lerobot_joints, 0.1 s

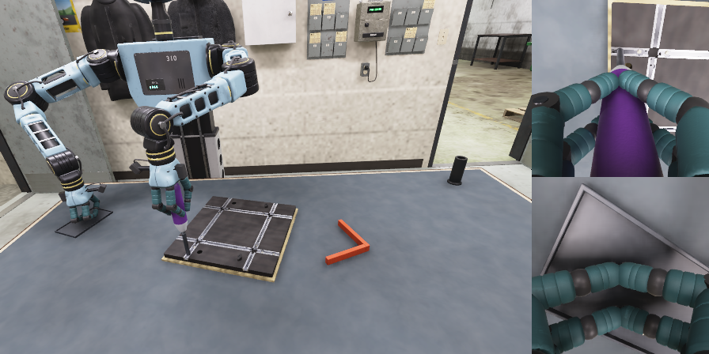R joints 61 62 -101 104 -113 57 -143, 378 -271 -4, -2 5 -100, 98 22 -1, 0, tips 19 -6 108, 19 5 107, -19 5 108, -19 -5 107. L joints 85 18 -96 57 88 -83 27, 589 134 169, -1 4 -100, -97 22 2, 0, tips 21 6 128, 19 -9 129, -19 -10 130, -19 13 130. Torso joints 737. Base. Camera 1162 385 548, -89 -4 -46, -2 100 -5
{"right_j1.pos": 60.6, "right_j2.pos": 61.7, "right_j3.pos": -101.3, "right_j4.pos": 104.4, "right_j5.pos": -112.7, "right_j6.pos": 57.0, "right_j7.pos": -143.1, "right_grip.pos": 0, "right_thumb_x.pos": 18.6, "right_thumb_y.pos": -5.9, "right_thumb_z.pos": 107.5, "right_index_x.pos": 18.6, "right_index_y.pos": 4.6, "right_index_z.pos": 107.2, "right_middle_x.pos": -18.6, "right_middle_y.pos": 5.0, "right_middle_z.pos": 108.0, "right_ring_x.pos": -18.6, "right_ring_y.pos": -5.2, "right_ring_z.pos": 107.3, "left_j1.pos": 84.9, "left_j2.pos": 17.8, "left_j3.pos": -96.1, "left_j4.pos": 56.8, "left_j5.pos": 88.3, "left_j6.pos": -82.5, "left_j7.pos": 26.5, "left_grip.pos": 0, "left_thumb_x.pos": 20.8, "left_thumb_y.pos": 6.1, "left_thumb_z.pos": 127.9, "left_index_x.pos": 18.6, "left_index_y.pos": -9.0, "left_index_z.pos": 128.8, "left_middle_x.pos": -18.6, "left_middle_y.pos": -10.2, "left_middle_z.pos": 130.0, "left_ring_x.pos": -18.6, "left_ring_y.pos": 13.3, "left_ring_z.pos": 130.4, "t1.pos": 737.3, "forward.pos": 0.0, "left.pos": 0.0, "turn_left.pos": 0.0}

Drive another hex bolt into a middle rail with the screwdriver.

{"right_j1.pos": 60.6, "right_j2.pos": 61.5, "right_j3.pos": -101.3, "right_j4.pos": 104.1, "right_j5.pos": -112.6, "right_j6.pos": 57.0, "right_j7.pos": -143.2, "right_grip.pos": 0, "right_thumb_x.pos": 18.6, "right_thumb_y.pos": -0.7, "right_thumb_z.pos": 102.9, "right_index_x.pos": 18.6, "right_index_y.pos": -4.2, "right_index_z.pos": 100.6, "right_middle_x.pos": -18.6, "right_middle_y.pos": -4.8, "right_middle_z.pos": 100.6, "right_ring_x.pos": -18.6, "right_ring_y.pos": 3.6, "right_ring_z.pos": 100.3, "left_j1.pos": 84.3, "left_j2.pos": 17.3, "left_j3.pos": -96.2, "left_j4.pos": 55.8, "left_j5.pos": 88.2, "left_j6.pos": -82.1, "left_j7.pos": 26.0, "left_grip.pos": 0, "left_thumb_x.pos": 18.3, "left_thumb_y.pos": -3.1, "left_thumb_z.pos": 123.6, "left_index_x.pos": 18.6, "left_index_y.pos": 9.0, "left_index_z.pos": 119.0, "left_middle_x.pos": -18.6, "left_middle_y.pos": 10.9, "left_middle_z.pos": 118.5, "left_ring_x.pos": -18.6, "left_ring_y.pos": -9.6, "left_ring_z.pos": 118.9, "t1.pos": 737.0, "forward.pos": 0.0, "left.pos": -0.1, "turn_left.pos": 0.0}
